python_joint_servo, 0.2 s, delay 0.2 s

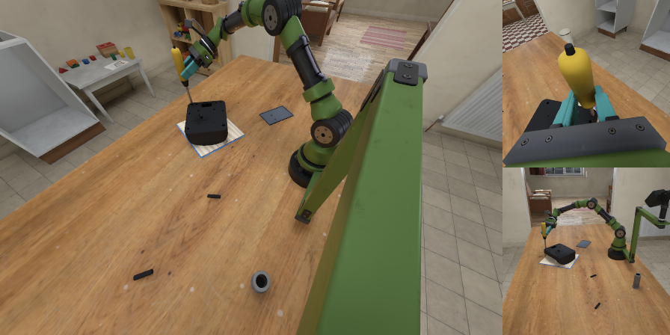R joints 17 42 -8 70 43 86 49, 588 -34 220, 45 72 -53, 85 -53 1, 33. Camera 16 436 537, 29 -51 -81, -87 -49 0
arm.servo_j([0.293, 0.738, -0.132, 1.229, 0.743, 1.495, 0.851])
arm.gripper.move(0.033)

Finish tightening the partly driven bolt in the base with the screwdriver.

arm.servo_j([0.297, 0.661, -0.129, 1.344, 0.751, 1.480, 0.817])
arm.gripper.move(0.001)
